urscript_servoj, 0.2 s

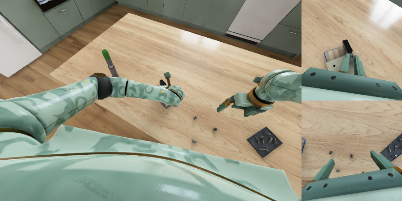R joints 87 71 -103 122 101 -88 80, 373 -320 141, 0 0 -100, 0 -100 0, 110. L joints 60 4 -96 83 41 -102 134, 508 -13 54, 70 13 -71, 18 -98 1, 15. Torso joints 346. Base. Camera 126 12 602, 45 9 -89, 19 -98 0
servoj([1.5187, 1.2306, -1.7890, 2.1345, 1.7670, -1.5339, 1.3971]) # right
rq_move(0) # right
servoj([1.0427, 0.0731, -1.6711, 1.4410, 0.7126, -1.7875, 2.3336]) # left
rq_move(221) # left
set_torso([0.346])
set_base([0.000, 0.000, 0.0000])

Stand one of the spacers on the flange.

servoj([1.0420, 0.0704, -1.6745, 1.4290, 0.7060, -1.7742, 2.3293]) # left
rq_move(255) # left
